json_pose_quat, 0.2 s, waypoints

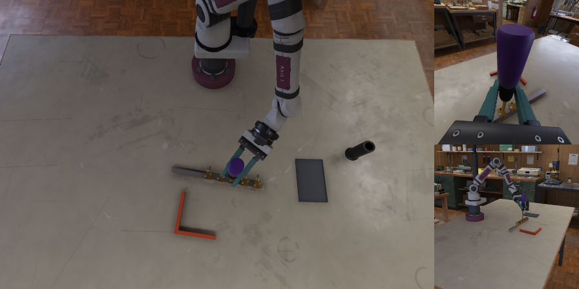R 457 51 156, 67 -55 -50, -64 -77 0, 29. Camera 559 9 781, -30 1 -95, -1 100 1
{"arm": {"position": [0.457, 0.051, 0.156], "rotation": [0.169, 0.813, -0.295, 0.472], "gripper": 0.029}}

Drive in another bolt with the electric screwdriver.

{"arm": {"position": [0.457, 0.050, 0.154], "rotation": [0.165, 0.816, -0.295, 0.469], "gripper": 0.000}}
